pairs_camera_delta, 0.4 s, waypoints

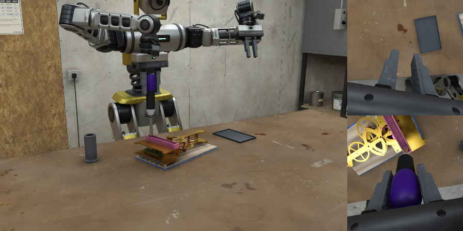R -76 -85 1187, 1 97 24, -87 13 -47, 34. L 324 -253 1490, 11 98 -17, -97 7 -23, 20. Base. Camera 450, -1 -97 -25

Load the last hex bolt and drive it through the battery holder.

R: position x=+1 y=+5 z=+2 grip=-34 | L: position x=+0 y=+0 z=+0 | base forward=+0 left=+0 turn_left=+0.0
